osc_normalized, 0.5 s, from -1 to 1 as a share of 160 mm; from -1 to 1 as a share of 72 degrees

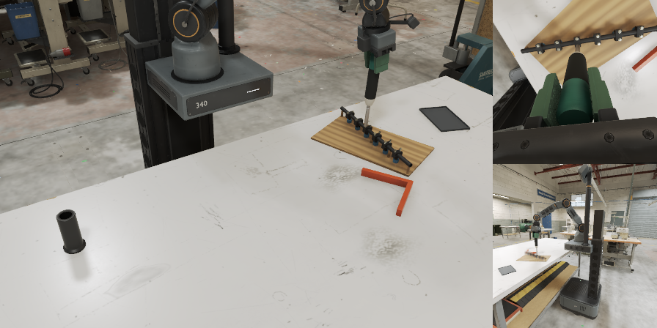R 421 364 239, 2 19 -98, 99 -16 -1, 30. Base. Camera 1267 -544 732, -71 42 -57, 51 86 -1

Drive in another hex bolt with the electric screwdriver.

[0.002, -0.001, -0.003, 0.000, 0.000, 0.000, 1.00, 0.000, 0.000, 0.000]
